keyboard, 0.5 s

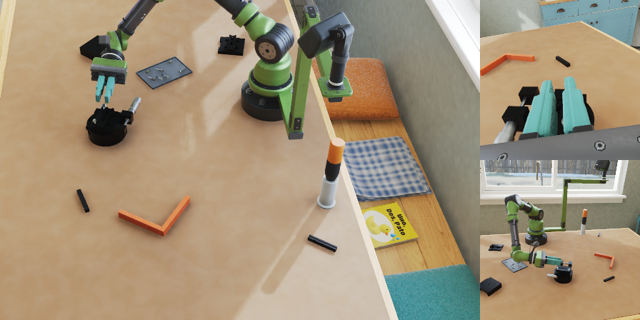R -322 1242 1491, -6 14 -99, -100 -7 5, 13. Camera 1354, 3 70 71, 100 -4 0

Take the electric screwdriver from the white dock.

> d40 r49 s82 i10 q12 j10 z9
